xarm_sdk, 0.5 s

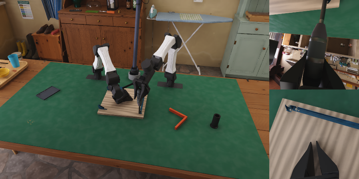R 330 40 30, -26 43 -86, 86 51 -1, 12. L 474 109 152, 78 -36 -51, 41 91 0, 35. Camera 1441 267 916, -80 -15 -58, -18 98 0
right.set_servo_cartesian([329.5, 40.0, 29.9, -179.6, -30.3, 120.4])
right.set_gripper_position(140)
left.set_servo_cartesian([474.4, 108.6, 152.0, -179.5, 59.5, 156.0])
left.set_gripper_position(394)

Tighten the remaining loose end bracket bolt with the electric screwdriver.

right.set_servo_cartesian([329.5, 40.0, 29.8, -179.6, -30.3, 120.4])
right.set_gripper_position(144)
left.set_servo_cartesian([473.3, 108.5, 155.4, -180.6, 59.9, 157.2])
left.set_gripper_position(281)
